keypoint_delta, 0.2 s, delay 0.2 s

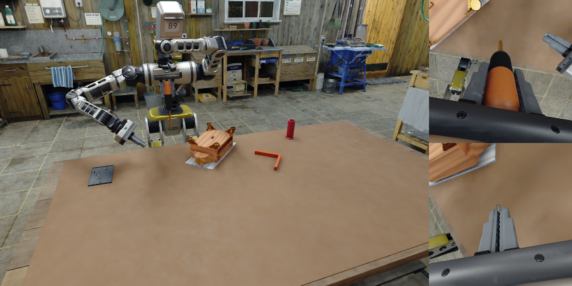R -338 550 1126, 77 64 1, -25 32 -91, 2. L -215 331 1196, 0 100 -1, -96 0 -28, 33. Base. Camera 1407, 0 44 90, 100 0 0

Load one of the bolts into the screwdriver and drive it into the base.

R555523546541418500552407505 L500499500531500509468500491 B500500500
